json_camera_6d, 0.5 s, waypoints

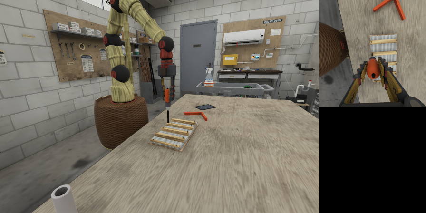R 46 -53 824, 5 96 28, 87 10 -48, 33. Base. Camera 1141, -3 -95 -29
{"arm": {"position": [0.046, -0.053, 0.824], "rotation": [0.490, -0.271, 0.829, 0.871, 0.099, -0.482], "gripper": 0.033}, "base": [0.000, 0.000, 0.000]}

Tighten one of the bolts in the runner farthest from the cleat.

{"arm": {"position": [0.046, -0.050, 0.826], "rotation": [0.490, -0.275, 0.827, 0.870, 0.100, -0.482], "gripper": 0.024}, "base": [0.000, 0.000, 0.000]}
